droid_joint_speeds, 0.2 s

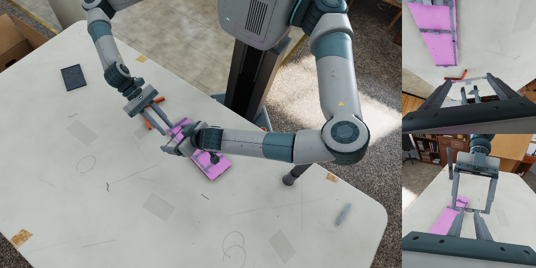R joints 64 44 -81 106 -74 41 -46, 562 -27 180, 0 81 -58, 100 0 0, 30. L joints 90 36 -114 106 -72 29 -37, 567 12 162, 0 -67 -74, 100 0 0, 107. Torso joints 753. Base. Camera 888 349 1056, -39 -26 -88, -60 80 3

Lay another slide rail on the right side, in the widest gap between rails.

[-0.04, -0.10, -0.02, -0.07, -0.04, -0.04, 0.00, 0.77, 0.00, 0.00, 0.00, 0.00, 0.00, 0.00, 0.00, 0.25, 0.000, 0.000, 0.000, 0.00]
